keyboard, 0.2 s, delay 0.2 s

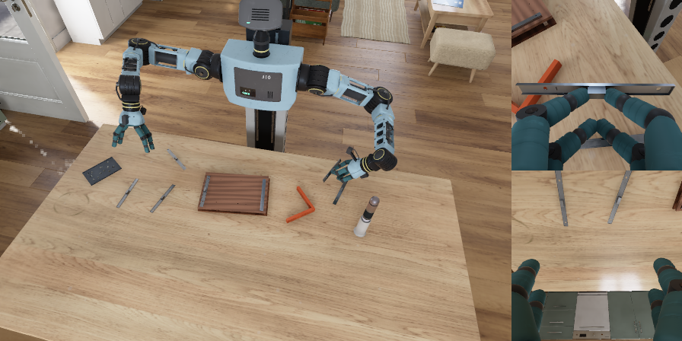R -462 880 851, -10 89 -45, 98 0 -22, 112, tips 19 -66 131, 19 66 131, -19 66 131, -19 -66 131. L 336 1064 860, -58 75 31, 59 12 80, 13, tips 18 14 131, 19 -15 131, -19 -6 130, -19 6 130. Base. Camera 1166, 0 77 64, 100 1 0

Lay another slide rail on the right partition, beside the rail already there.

L> a24 r2 s2 i2 l2 x13
